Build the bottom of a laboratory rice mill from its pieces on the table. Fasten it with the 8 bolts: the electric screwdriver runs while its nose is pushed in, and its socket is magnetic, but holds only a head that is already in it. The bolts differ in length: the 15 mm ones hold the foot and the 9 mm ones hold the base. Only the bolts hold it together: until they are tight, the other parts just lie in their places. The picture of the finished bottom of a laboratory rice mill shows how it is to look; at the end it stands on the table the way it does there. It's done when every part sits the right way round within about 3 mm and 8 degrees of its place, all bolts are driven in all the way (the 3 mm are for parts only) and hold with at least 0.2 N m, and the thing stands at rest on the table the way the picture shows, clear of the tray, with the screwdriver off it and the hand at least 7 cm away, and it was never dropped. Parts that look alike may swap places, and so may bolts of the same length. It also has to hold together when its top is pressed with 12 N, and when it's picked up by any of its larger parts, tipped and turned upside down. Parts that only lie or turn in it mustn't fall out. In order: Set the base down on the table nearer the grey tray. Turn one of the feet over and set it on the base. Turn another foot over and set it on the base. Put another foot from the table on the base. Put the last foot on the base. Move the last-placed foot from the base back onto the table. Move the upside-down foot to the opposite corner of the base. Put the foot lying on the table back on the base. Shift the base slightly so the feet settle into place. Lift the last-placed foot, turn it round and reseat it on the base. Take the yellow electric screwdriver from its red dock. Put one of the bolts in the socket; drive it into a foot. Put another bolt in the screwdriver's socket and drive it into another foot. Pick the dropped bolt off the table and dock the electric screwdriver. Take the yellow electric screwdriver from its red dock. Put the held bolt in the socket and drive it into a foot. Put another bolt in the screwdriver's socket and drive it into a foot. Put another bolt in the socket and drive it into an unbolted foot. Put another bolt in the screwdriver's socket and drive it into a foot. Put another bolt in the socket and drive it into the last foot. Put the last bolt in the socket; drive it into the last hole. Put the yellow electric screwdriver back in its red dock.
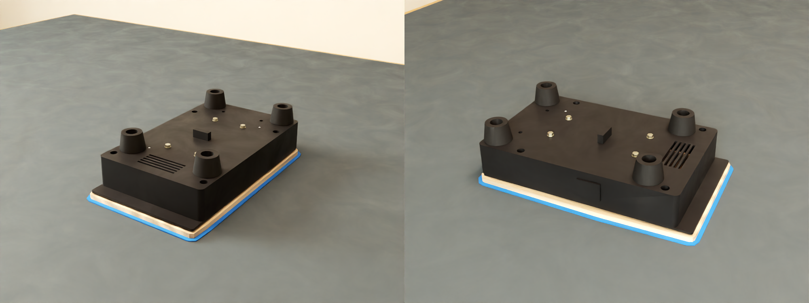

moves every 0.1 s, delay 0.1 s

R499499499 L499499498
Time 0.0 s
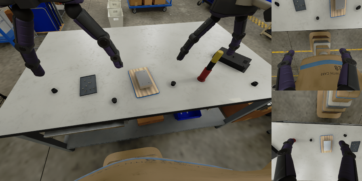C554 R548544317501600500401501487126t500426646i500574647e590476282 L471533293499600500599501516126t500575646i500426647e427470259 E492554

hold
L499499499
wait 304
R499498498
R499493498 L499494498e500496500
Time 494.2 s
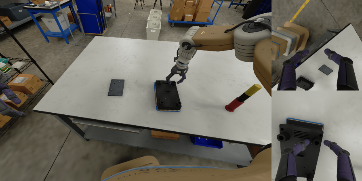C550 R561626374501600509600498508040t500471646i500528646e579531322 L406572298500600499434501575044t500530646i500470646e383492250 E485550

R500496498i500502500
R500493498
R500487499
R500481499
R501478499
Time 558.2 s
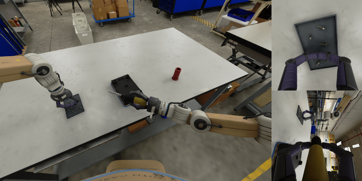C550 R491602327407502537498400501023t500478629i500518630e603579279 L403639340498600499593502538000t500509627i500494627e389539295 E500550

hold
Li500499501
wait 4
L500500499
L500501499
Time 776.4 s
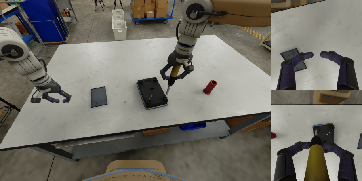C550 R542588344498600501400498492023t500479629i500519630e575510300 L407614329501600500400501500017t500517630i500484631e381524287 E500550

hold
B499500492
B496499477
B494498460
B492498446
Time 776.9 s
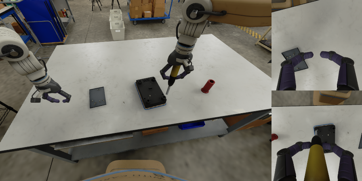C550 R542588344498600500400498492023t500479629i500519630e576510300 L407614329501600500400501500017t500517630i500484631e381524287 E500550

B491498438
B491498439
B492498447
B494499460
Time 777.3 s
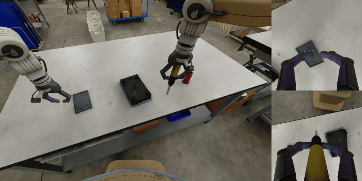C550 R542588344498600501400498492023t500479629i500519630e575510300 L407613329501600500400501500017t500517630i500484631e380524287 E500550

B496499477
hold
hold
hold
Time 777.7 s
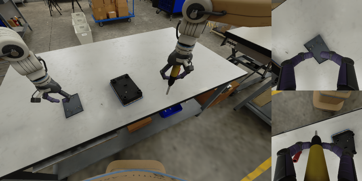C550 R542588344498600501400498492023t500479629i500519630e575510300 L406613329501600500400501500017t500517630i500484631e380524288 E500550

hold
hold
hold
hold
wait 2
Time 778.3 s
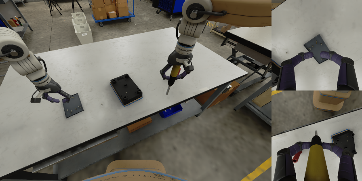C550 R542588344498600501400498492023t500479629i500519630e575510300 L407614329501600500400501500017t500517630i500484631e381524287 E500550

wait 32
Ri500471481
hold
hold
hold
hold
hold
hold
hold
hold
hold
hold
hold
hold
hold
hold
hold
hold
hold
hold
hold
R501498498500501502500 L505499500500498500500
R500497497500501505500 L512501502500494500500e511497509
R499497495500503509500 L522504506500489500500
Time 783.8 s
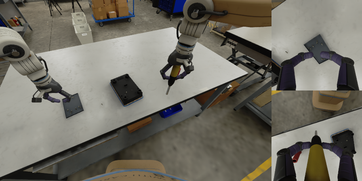C550 R542588344496600501400496493023t500479630i500519630e576510300 L408614330501600500400501497017t500517630i500484631e381524288 E500550

R498496493499504514500 L532506510500484500500
R497497492499505519500 L539508511501480500500
R496497491499506522500e546517491 L543510512501478500500
R496498489500507523500 L545510512500477500500
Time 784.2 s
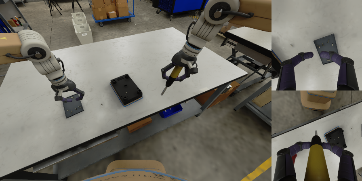C550 R539588341474597501403474500023t500479630i500518631e589514298 L422618334501600500404501472017t500517630i500484631e390526295 E500550

R495499487501507523500 L544509512500478500500e541510520
R493501486501507524500 L542509511501479500500
R491503485501507525500 L540510510501479500500
R489505485502507524500 L531513508501483500500
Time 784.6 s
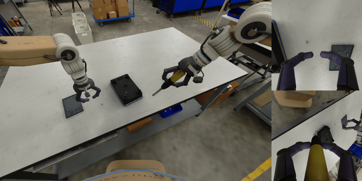C550 R535589337444582507418443508023t500479630i500518631e609525291 L440623340500600500418500443017t500517630i500484631e406531303 E500550

R487507484503507524500 L522516506501488500500
R485508483504507524500 L511518502501494499500
R483509483505507525500 L503519499
R481510482506507524500 L499516498
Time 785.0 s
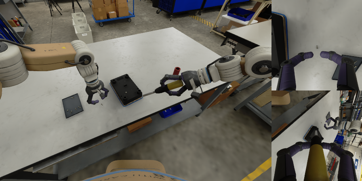C550 R529592331421558518443419512023t500479630i500518630e623541280 L449630342500600500428500431017t500517630i500484631e417537306 E500550

R479512482506507524500 L499511499
R477513482506507524500e499539484 L499505498
R474514482507507523500
R474513483507507521500
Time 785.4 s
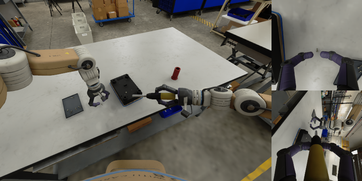C550 R520597325408526530475403509023t500479630i500518630e626557270 L449635342500600501428501431017t500517630i500484631e417541306 E500550

R476512485507507518500 L499499499
R482509489506505514500
R487506492504503509500
R492503495502502505500
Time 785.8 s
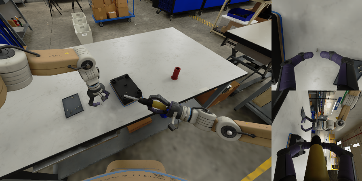C550 R511601320408501539499400501023t500479630i500518630e620574267 L449635342500600501428501431017t500517630i500484631e417541306 E500550

hold
hold
hold
hold
R499498499t500520487
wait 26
L499499499t500499499i500502499
L499501499500499500500t500496498i500505497
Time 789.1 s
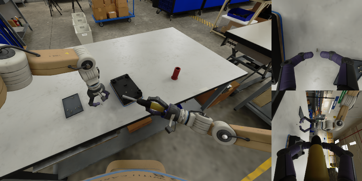C550 R510602320408498540502400500023t500479630i500518630e618577266 L449635342500600501428501431017t500517630i500484631e417541306 E500550

L499504498t500493497i500510495
L500507498500498500500t500489494i500517490
L500508498t500487492i500519488
L499507498500499500500t500504503i500494505
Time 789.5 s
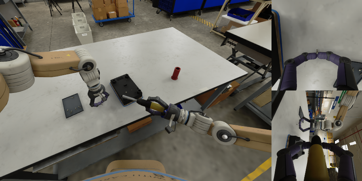C550 R510602320408498540502400500023t500479630i500518630e618577266 L449637342500600501429501429000t500508626i500495624e418542306 E500550

L499505498
L500504498t500505504
hold
hold
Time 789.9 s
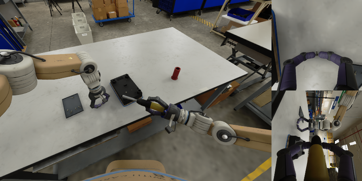C550 R510602320408498540502400500023t500479630i500518630e618577266 L449640342500600500430500429008t500513630i500488630e419544306 E500550

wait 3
L499499499
L499500499
L500501499
L500501499
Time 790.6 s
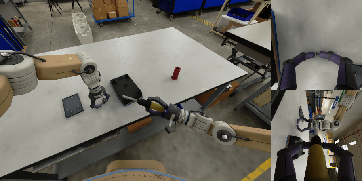C550 R510602320408498540502400500023t500479630i500518630e618577266 L449640342500600500430500429009t500513630i500488630e419545306 E500550

L500501498
L499501498
L499501498
hold
hold
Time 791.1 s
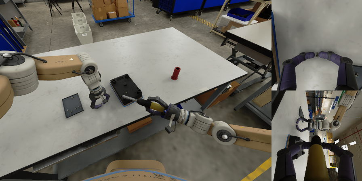C550 R510602320408498540502400500023t500479630i500518630e618577266 L449641342500600501430501429009t500513629i500488630e419545306 E500550

L499502499t500498499i500503499
Lt500496498i500506497
L499501498t500495498i500506497
hold
Lt500498500i500503499
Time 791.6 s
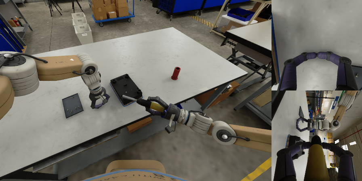C550 R510602320408498540502400500023t500479630i500518630e618577266 L449642342500600500430500429001t500510628i500492628e420546306 E500550

Lt500500501i500500501
L500500499i500500501
L500501499t500499501i500501501
hold
